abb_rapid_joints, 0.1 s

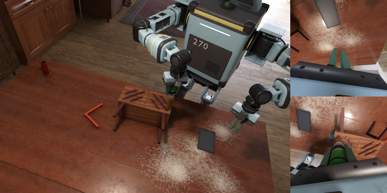R joints 96 13 -84 90 -93 95 29, 440 -9 294, 0 -1 -100, 73 -68 0, 37. L joints 104 74 -104 127 -109 67 -133, 406 329 251, 34 -5 -94, 17 98 1, 12. Torso joints 512. Base. Camera 1143 270 1019, -59 -36 -73, -60 79 9
T_ROB_R: MoveAbsJ [95.6,13.1,-84.3,89.9,-93.0,95.2,29.4], vmax, fine, tool0;
T_ROB_R: g_MoveTo 37.3;
T_ROB_L: MoveAbsJ [103.6,73.9,-104.4,126.5,-109.4,67.0,-133.2], vmax, fine, tool0;
T_ROB_L: g_MoveTo 12.0;
Set_torso [511.8];
Set_base [0.0,0.0,0.0];

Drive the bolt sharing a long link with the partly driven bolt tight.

T_ROB_R: MoveAbsJ [95.4,13.1,-83.9,89.8,-93.0,95.4,41.8], vmax, fine, tool0;
T_ROB_R: g_MoveTo 0.0;
T_ROB_L: MoveAbsJ [103.7,74.0,-104.3,126.6,-109.5,67.0,-133.2], vmax, fine, tool0;
Set_base [0.1,-0.2,0.0];
